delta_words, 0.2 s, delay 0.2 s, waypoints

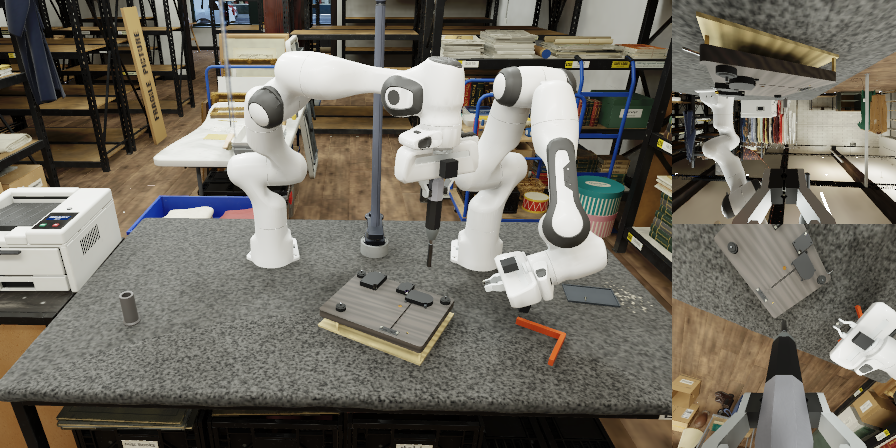R 227 424 1050, 1 100 -3, 92 0 40, 32. L 394 701 1084, -91 39 9, -10 0 -100, 2. Camera 879, 0 44 90, 100 0 0

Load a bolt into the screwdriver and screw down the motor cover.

R up 2 close 10 L left 92 up 16 near 21 tipaway 2 cw 8 tipleft 13 open 1
